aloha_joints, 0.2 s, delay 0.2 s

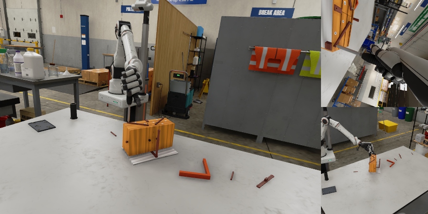R joints -56 21 107 50 -35 -99, 589 547 303, 95 -4 -32, 5 100 5, 0, tips 91 137 113, 31 54 102, 8 51 79, -17 53 69, -42 61 68. Torso joints 479. Base. Camera 1133 1136 503, -80 -52 -30, -56 82 10
[-0.975, 0.360, 1.874, 0.870, -0.618, -1.727, 0.00, 0.091, 0.137, 0.113, 0.031, 0.054, 0.102, 0.008, 0.051, 0.079, -0.017, 0.053, 0.069, -0.042, 0.061, 0.068, 0.479, 0.000, 0.000, 0.000]

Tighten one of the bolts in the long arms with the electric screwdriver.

[-0.975, 0.373, 1.877, 0.856, -0.640, -1.707, 0.00, 0.091, 0.136, 0.113, 0.032, 0.056, 0.096, 0.008, 0.054, 0.078, -0.017, 0.055, 0.067, -0.042, 0.061, 0.068, 0.478, 0.000, 0.000, 0.000]
